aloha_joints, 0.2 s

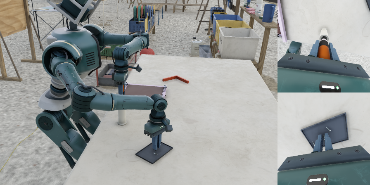R joints 73 55 -86 84 -99 80 -112, 504 -343 30, 0 0 -100, -63 -78 0, 9. L joints 94 -7 -89 96 -86 90 104, 304 -127 165, 0 0 -100, 1 -100 0, 30. Torso joints 335. Base. Camera 586 -1358 738, -14 90 -41, 99 16 1
[1.633, -0.126, -1.550, 1.678, -1.504, 1.573, 1.813, 0.27, 1.276, 0.954, -1.494, 1.463, -1.724, 1.393, -1.949, 0.08, 0.335, 0.000, 0.000, 0.000]

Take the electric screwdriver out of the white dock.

[1.687, -0.130, -1.488, 1.663, -1.445, 1.624, 1.809, 0.00, 1.259, 0.956, -1.499, 1.467, -1.733, 1.372, -1.944, 0.09, 0.336, 0.000, 0.000, 0.000]
